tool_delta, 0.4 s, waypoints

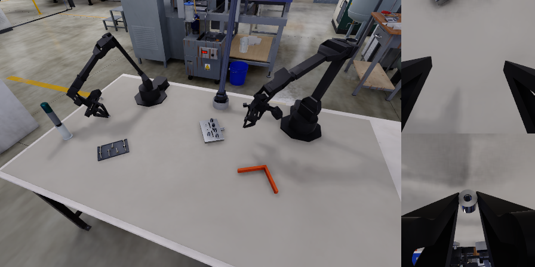R -563 709 871, 61 79 7, -7 -3 100, 15. L 210 626 699, -30 95 10, 34 0 94, 66. Camera 738, -1 71 71, 100 2 0

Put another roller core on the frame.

R441463509472535481495
